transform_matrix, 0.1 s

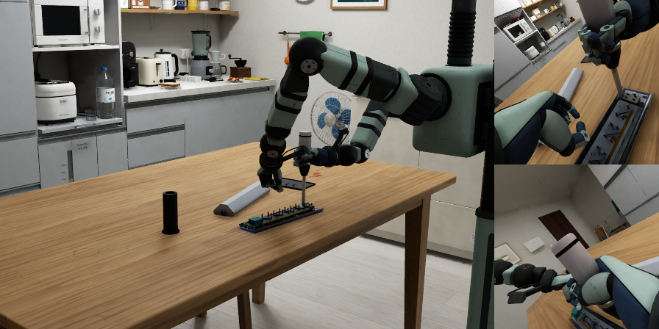R 429 187 933, -31 95 3, 95 31 3, 0, tips 12 42 99, 18 42 102, 4 30 97, -10 36 99. L 461 254 837, -13 -28 -95, -90 43 0, 2, tips 14 -29 90, 15 -50 91, 6 -37 62, -9 -34 55. Base. Camera -592 1675 1326, 62 -75 -23, -77 -64 1
right matrix: -0.017 0.950 -0.311 0.429 -0.032 0.310 0.950 0.187 0.999 0.026 0.025 0.933; gripper: 0.000; thumb: 0.012 0.042 0.099; index: 0.018 0.042 0.102; middle: 0.004 0.030 0.097; ring: -0.010 0.036 0.099
left matrix: -0.411 -0.902 -0.134 0.461 -0.857 0.432 -0.281 0.254 0.311 0.000 -0.950 0.837; gripper: 0.002; thumb: 0.014 -0.029 0.090; index: 0.015 -0.050 0.091; middle: 0.006 -0.037 0.062; ring: -0.009 -0.034 0.055
base: 0.000 0.000 0.000

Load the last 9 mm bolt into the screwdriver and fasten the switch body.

right matrix: -0.017 0.950 -0.311 0.428 -0.031 0.310 0.950 0.187 0.999 0.026 0.024 0.930; thumb: 0.023 0.064 0.086; index: 0.016 0.020 0.087; middle: 0.004 0.028 0.095; ring: -0.009 0.035 0.098
left matrix: -0.412 -0.901 -0.135 0.461 -0.856 0.434 -0.281 0.254 0.312 0.000 -0.950 0.837
